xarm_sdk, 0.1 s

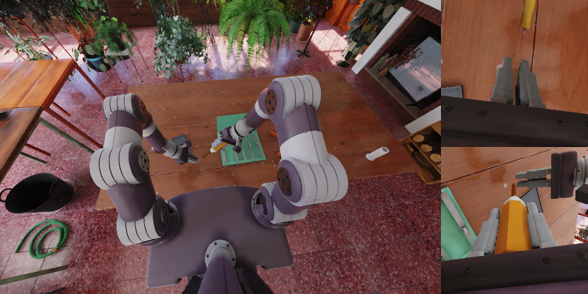R 372 -37 962, 1 64 -77, 0 77 64, 35. L 375 95 831, -1 -57 -82, -100 5 -2, 10. Base. Camera 9 -8 1590, 49 -6 -87, -12 -99 0
right.set_servo_cartesian([371.8, -37.4, 961.8, 140.5, 0.7, 179.5])
right.set_gripper_position(315)
left.set_servo_cartesian([374.7, 95.1, 830.8, -178.5, -34.9, -94.0])
left.set_gripper_position(91)
base.move(0.0, 0.0, 0.0)

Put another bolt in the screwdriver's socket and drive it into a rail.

right.set_servo_cartesian([371.0, -63.5, 964.3, 146.4, 0.7, 179.6])
right.set_gripper_position(228)
left.set_servo_cartesian([389.2, 110.2, 823.4, -170.0, -31.7, -110.3])
base.move(0.0, 0.1, 0.0)
